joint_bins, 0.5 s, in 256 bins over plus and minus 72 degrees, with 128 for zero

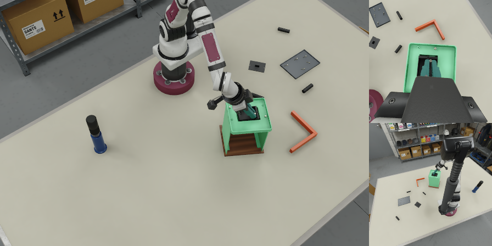R joints 13 20 109 24 60 -112, 408 30 956, 21 47 -86, 85 -53 -8, 6. Camera 899 -643 2135, -43 33 -84, 61 79 0

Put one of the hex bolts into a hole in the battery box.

128 129 128 129 127 127 0
